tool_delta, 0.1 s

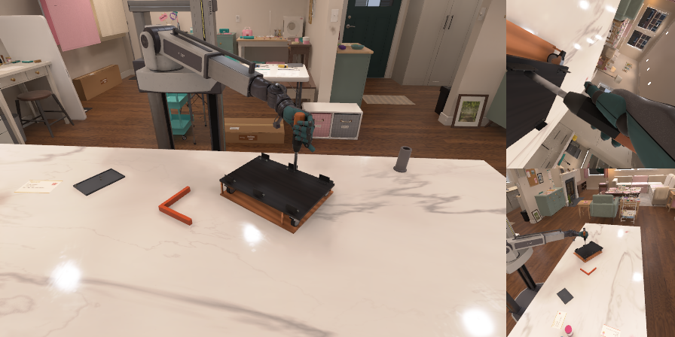R 134 372 763, -27 29 -92, 96 8 -26, 0, tips 65 96 78, 21 41 86, 5 33 78, -11 31 73, -28 39 72. Base. Camera 573, 0 52 86, 100 1 0

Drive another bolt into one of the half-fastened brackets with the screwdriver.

R503500502500500500500t499500501i500498494m500500493r500500495l500499497
